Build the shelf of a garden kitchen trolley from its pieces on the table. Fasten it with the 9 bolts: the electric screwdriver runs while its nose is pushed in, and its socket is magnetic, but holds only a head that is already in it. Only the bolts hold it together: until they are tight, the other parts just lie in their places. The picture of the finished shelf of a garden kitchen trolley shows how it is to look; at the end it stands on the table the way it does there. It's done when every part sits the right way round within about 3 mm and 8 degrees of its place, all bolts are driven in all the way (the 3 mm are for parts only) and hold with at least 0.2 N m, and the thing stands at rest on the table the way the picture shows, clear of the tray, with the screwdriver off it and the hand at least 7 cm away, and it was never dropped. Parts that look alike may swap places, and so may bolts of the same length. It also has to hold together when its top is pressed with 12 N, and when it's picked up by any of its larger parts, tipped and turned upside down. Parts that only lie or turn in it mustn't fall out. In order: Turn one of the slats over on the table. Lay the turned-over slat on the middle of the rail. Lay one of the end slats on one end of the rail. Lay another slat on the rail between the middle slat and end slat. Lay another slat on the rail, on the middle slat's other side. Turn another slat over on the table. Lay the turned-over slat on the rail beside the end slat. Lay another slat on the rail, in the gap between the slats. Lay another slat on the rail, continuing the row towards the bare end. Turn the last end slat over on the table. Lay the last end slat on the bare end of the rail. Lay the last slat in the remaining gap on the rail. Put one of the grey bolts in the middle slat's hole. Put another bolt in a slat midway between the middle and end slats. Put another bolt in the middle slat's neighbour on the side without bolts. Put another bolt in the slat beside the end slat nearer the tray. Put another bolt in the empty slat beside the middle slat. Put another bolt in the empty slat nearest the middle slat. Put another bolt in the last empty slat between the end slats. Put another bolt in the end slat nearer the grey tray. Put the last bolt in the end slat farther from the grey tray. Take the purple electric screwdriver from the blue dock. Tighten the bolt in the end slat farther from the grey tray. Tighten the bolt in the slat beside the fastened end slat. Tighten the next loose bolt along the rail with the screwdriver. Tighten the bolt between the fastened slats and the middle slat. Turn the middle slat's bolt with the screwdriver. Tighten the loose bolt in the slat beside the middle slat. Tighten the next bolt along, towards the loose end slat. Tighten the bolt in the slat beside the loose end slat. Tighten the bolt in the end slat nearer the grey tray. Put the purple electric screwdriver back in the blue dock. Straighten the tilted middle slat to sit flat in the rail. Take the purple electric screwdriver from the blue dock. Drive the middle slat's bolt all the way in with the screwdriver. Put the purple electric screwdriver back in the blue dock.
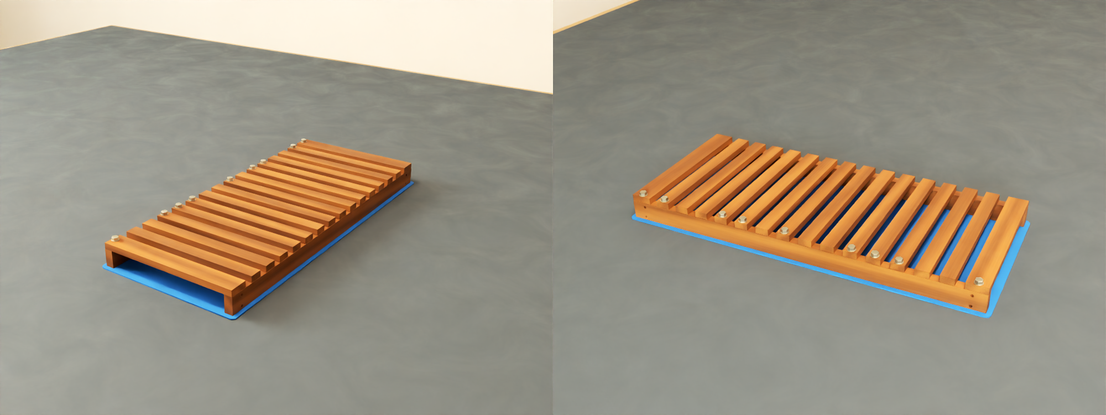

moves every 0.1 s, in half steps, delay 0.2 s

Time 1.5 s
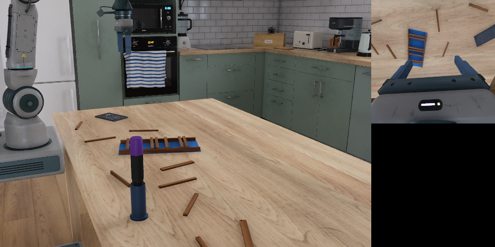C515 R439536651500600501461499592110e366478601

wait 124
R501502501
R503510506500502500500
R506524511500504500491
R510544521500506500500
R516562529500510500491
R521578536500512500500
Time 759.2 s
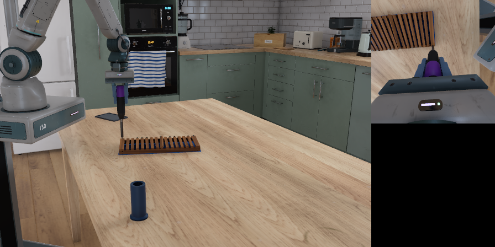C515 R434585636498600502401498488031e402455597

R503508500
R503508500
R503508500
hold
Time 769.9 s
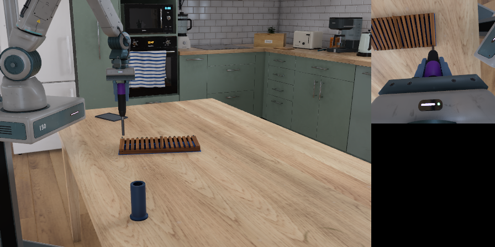C515 R436583640499599490401498487031e403456603

R508506535472500495500
R509506534472500495500
R506504528477500495500
R503500520484500496500
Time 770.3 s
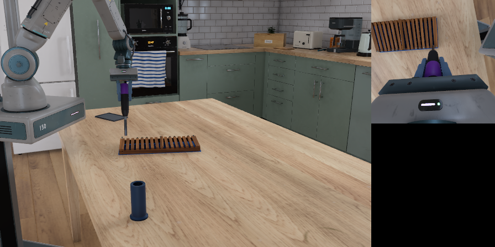C515 R438585647502595469401498488031e409462617

R500498508
R502498504497498500500
hold
hold
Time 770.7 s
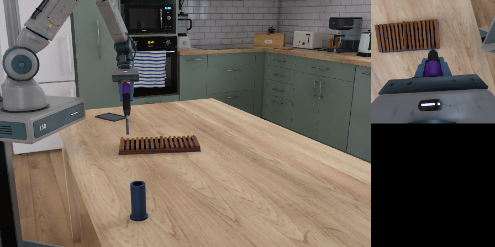C515 R438585650504592462401499487031e410465622

hold
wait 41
R499498499
R487500496503500494500
R474500492505498489500
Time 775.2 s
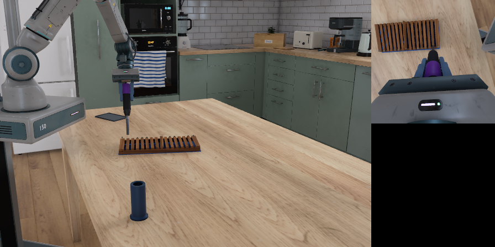C515 R438585650504592462401499487031e410465622

R463498490510496484500
R457498490511496483500
R457500490511496480500
R457502490511496480500
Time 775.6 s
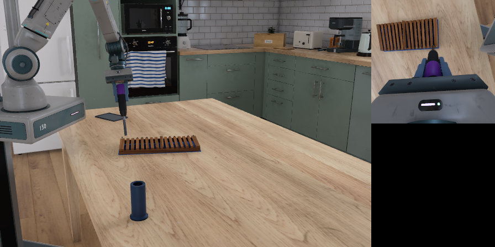C515 R431586648515593468402510485031e402459621

R459500491508496483500
R464500491507498484500
R479502493
R493506496
